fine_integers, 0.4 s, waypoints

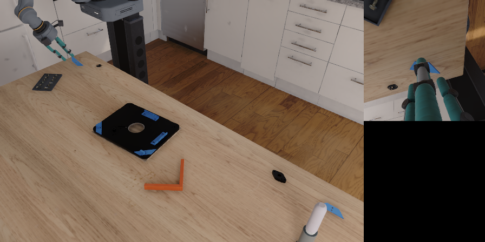R 407 152 835, -47 4 -88, 36 -90 -23, 42. Base. Camera 1116 1642 1651, -56 -53 -64, -68 73 0
40735,15236,83484,-28476,-6262,6974,4171,0,0,0

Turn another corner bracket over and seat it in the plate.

40905,13007,83864,-24561,-11903,6853,4267,0,11,0
